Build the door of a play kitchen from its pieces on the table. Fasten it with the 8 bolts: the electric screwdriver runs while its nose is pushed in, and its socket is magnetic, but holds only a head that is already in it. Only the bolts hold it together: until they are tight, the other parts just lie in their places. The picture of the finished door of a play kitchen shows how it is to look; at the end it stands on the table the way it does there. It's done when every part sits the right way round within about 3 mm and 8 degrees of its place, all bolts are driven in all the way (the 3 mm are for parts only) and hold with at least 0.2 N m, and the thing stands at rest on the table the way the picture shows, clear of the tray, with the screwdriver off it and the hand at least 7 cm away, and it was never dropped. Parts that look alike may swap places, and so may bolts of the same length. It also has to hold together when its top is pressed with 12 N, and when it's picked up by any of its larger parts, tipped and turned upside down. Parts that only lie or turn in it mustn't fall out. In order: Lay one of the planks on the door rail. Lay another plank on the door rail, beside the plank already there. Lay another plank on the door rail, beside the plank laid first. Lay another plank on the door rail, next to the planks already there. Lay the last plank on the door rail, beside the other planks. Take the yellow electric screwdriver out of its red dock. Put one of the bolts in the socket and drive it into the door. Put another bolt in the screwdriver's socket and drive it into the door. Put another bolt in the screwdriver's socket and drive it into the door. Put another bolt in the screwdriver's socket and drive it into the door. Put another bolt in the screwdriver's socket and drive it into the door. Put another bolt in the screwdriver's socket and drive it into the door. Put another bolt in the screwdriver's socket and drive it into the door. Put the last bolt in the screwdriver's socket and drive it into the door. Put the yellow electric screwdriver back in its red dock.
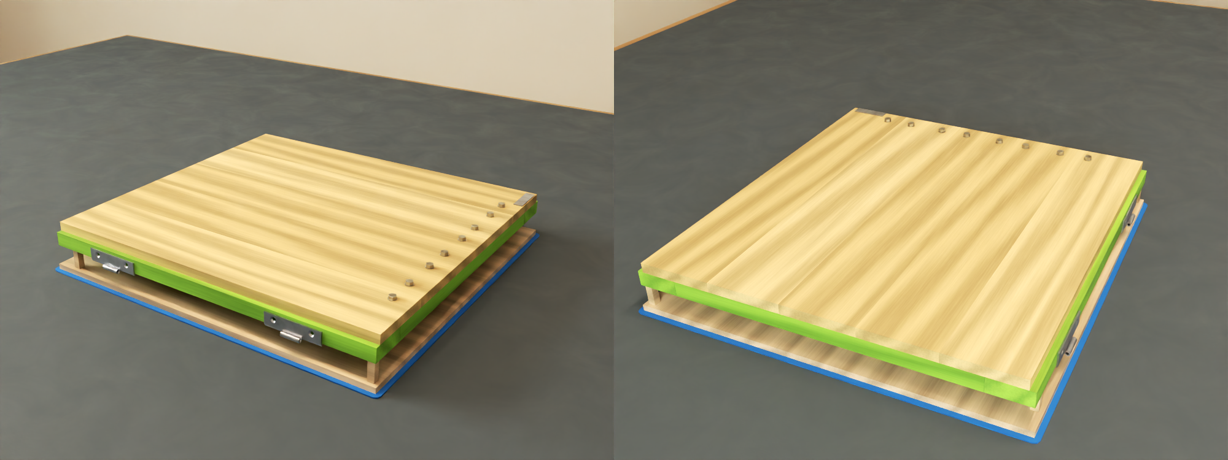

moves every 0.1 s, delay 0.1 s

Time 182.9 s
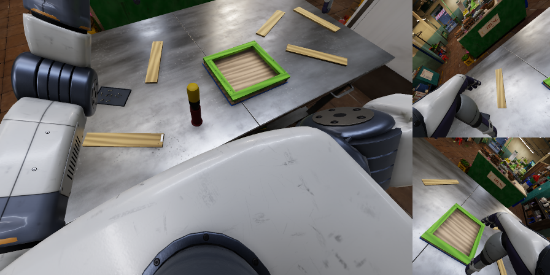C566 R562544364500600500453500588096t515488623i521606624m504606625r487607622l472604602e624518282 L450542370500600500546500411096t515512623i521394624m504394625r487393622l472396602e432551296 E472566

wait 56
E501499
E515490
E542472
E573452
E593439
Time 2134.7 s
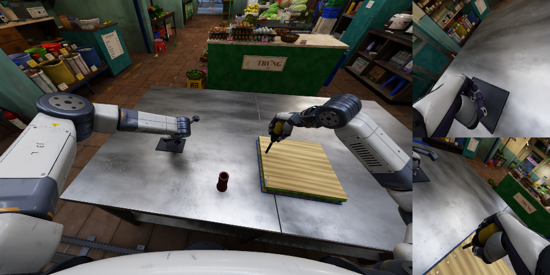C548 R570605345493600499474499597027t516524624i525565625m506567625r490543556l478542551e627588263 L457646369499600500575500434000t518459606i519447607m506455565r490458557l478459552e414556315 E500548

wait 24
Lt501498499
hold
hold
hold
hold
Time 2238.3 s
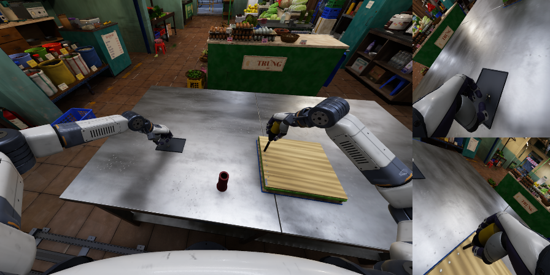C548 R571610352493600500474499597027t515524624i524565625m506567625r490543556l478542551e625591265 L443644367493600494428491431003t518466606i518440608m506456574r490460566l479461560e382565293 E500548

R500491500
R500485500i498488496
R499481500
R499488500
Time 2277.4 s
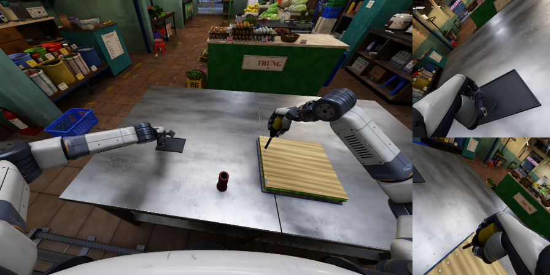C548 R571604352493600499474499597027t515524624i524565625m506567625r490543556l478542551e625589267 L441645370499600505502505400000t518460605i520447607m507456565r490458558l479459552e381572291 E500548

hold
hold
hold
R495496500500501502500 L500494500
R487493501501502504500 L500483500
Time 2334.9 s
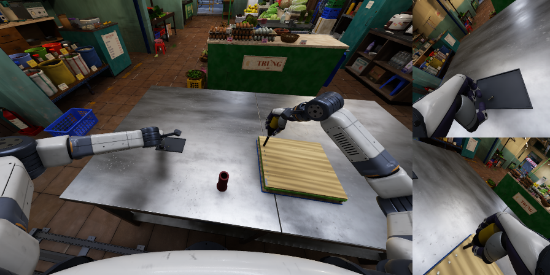C548 R572610360493600500474498597027t516524624i524565625m506567625r490543556l478542551e623591271 L442645363499600504530504405003t517466607i518440608m507457574r490459566l478461559e384571294 E500548

Rm499487495
R500507500
hold
hold
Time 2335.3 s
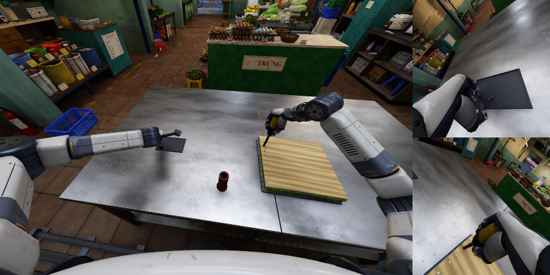C548 R572610360493600500474498597027t516524624i524565625m506567625r490543556l478542551e623591271 L442645363499600504530504405003t517466607i518440608m507457574r490459566l478461559e384571294 E500548

hold
hold
hold
hold
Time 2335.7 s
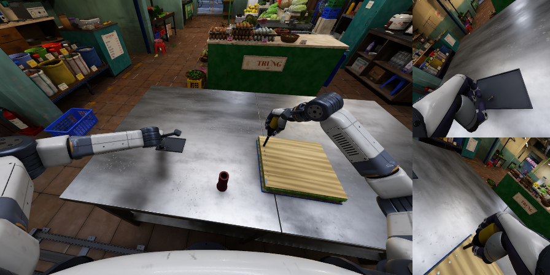C548 R572611360493600500474498597027t516524624i524565625m506567625r490543556l478542551e623592271 L442645363499600504530504405003t517466607i518440608m507457574r490459566l478461559e384571294 E500548

hold
R500507500
hold
Rt509530490i498492497
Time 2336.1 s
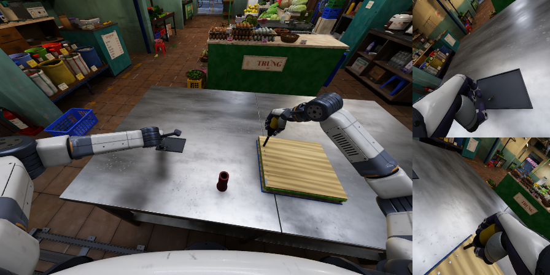C548 R572611360493600500474498596026t510524624i524563625m506567625r490544556l478542551e623592271 L442645363499600504530504405003t517466607i518440608m507457574r490459566l478461559e384571294 E500548

R502506501i498491497
Ri498490497
Ri498489497
hold
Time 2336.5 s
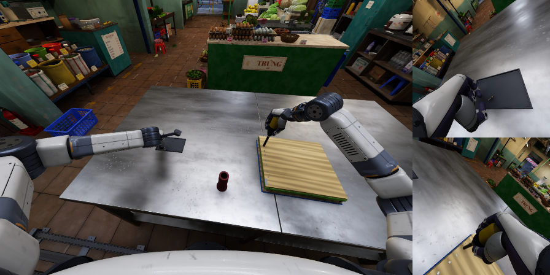C548 R572611360493600500474498597027t516524624i524565625m506567625r490543556l478542551e623592271 L442645363499600504530504405003t517466607i518440608m507457574r490459566l478461559e384571294 E500548

Re495510499
hold
hold
hold
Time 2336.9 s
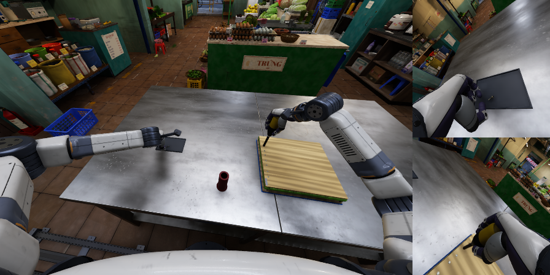C548 R572611360493600500474498597027t516524624i524565625m506567625r490543556l478542551e621594271 L442645363499600504530504405003t517466607i518440608m507457574r490459566l478461559e384571294 E500548

R500505500
R500503500
R500501501
R500499501
R499497500
R500494499
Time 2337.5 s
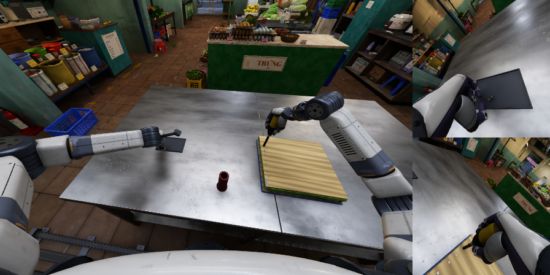C548 R572609360493600500474499597027t516524624i524565625m506567625r490543556l478542551e621593271 L442645363499600503530504405003t517466607i518440608m507457574r490459566l478461559e383571294 E500548

R500489499i498488496
R500482500
R499481500
R499490500t502529490
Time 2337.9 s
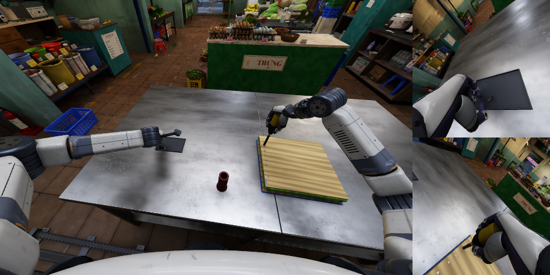C548 R572606359493600500474499597027t517524624i524565625m506567625r490543556l478542551e621592272 L442645363499600503530504405003t517466607i518440608m507457574r490459566l478461559e383571293 E500548

R500497500
hold
hold
hold
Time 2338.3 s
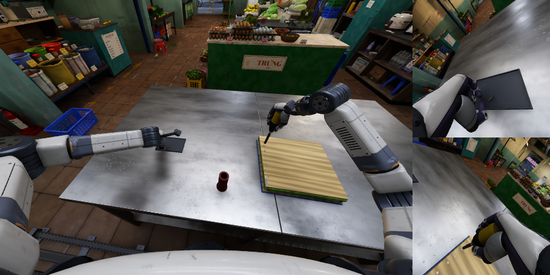C548 R572604359493600500474499597027t517524624i524565625m506567625r490543556l478542551e621591273 L442645363499600503530504405003t517466607i518440608m507457574r490459566l478461559e383571293 E500548

hold
hold
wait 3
Rt501529490
hold
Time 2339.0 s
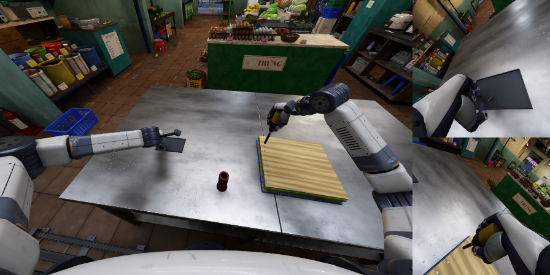C548 R572604360493600500474498597027t517524624i524565625m506567625r490543556l478542551e621591273 L442645363499600503530504405003t517466607i518440608m507457574r490459566l478461559e383571293 E500548

hold
hold
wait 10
Ri497488496
hold
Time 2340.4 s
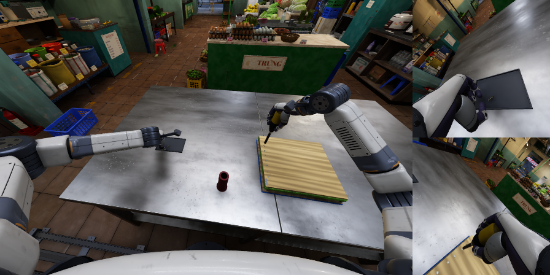C548 R572604359493600500474499597027t516524624i524565625m505567625r490543556l478542551e621591273 L442645363499600503530504405003t517466607i518440608m507457574r490459566l478461559e383571293 E500548

hold
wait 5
Rt501529490
hold
hold
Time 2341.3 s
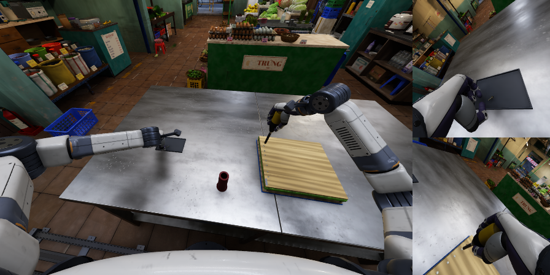C548 R572604359493600500474499597027t515524624i523565625m505567625r490543556l478542551e621591273 L442645363499600503530504405003t517466607i518440608m507457574r490459566l478461559e383571293 E500548

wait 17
Rt501529490
hold
hold
hold
